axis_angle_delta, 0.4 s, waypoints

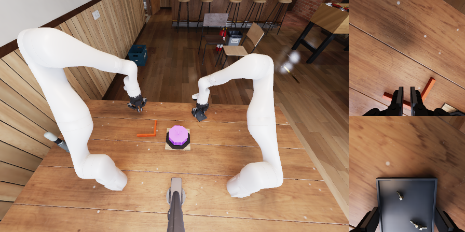R 580 -163 17, 0 0 -100, 50 -87 0, 78. L 482 270 161, 0 0 -100, 50 -87 0, 11. Camera -85 4 819, 62 3 -79, 5 -100 0

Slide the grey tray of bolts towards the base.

right position: -0.2 11.1 0.4; rotation: 0.43 -0.85 0.31 0.2; gripper: 6.8
left position: 0.0 0.0 0.0
